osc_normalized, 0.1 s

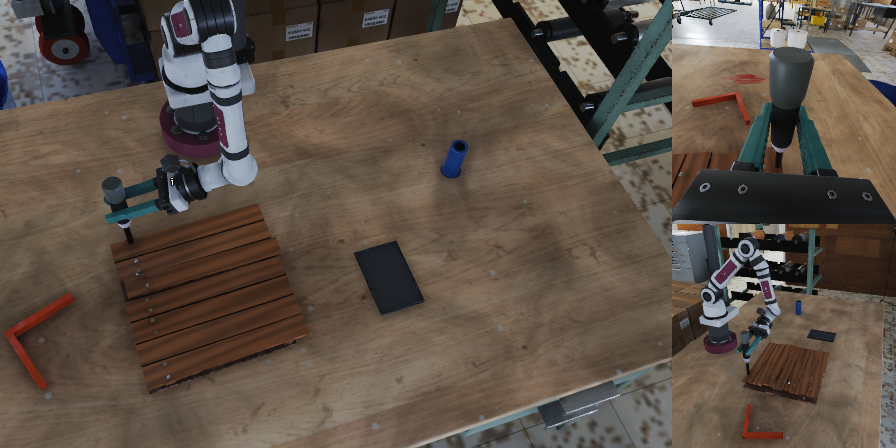R 278 -209 165, -11 -94 -31, -99 11 1, 29. Camera 1003 -117 1210, -47 24 -85, 32 94 8

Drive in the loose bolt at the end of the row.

[0.000, 0.000, 0.000, 0.000, 0.000, 0.000, 1.00]
